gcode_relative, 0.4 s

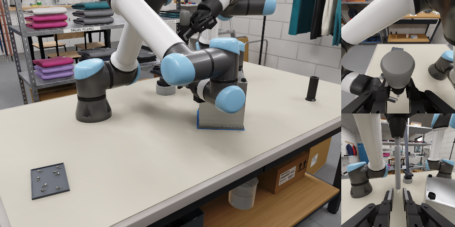R 435 -218 218, -97 25 -6, 25 97 0, 20. L 412 -207 369, 0 -82 -57, -100 0 0, 29. Camera 1220 -866 521, -74 54 -39, 59 81 0

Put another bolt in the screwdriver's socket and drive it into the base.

T1 G91 G1 X8.4 Y-6.6 Z-2.5 A-0.2 B-0.2 C-0.5 S10.0
T2 G91 G1 X-2.0 Y4.7 Z8.4 A0.0 B0.0 C0.0 S18.8
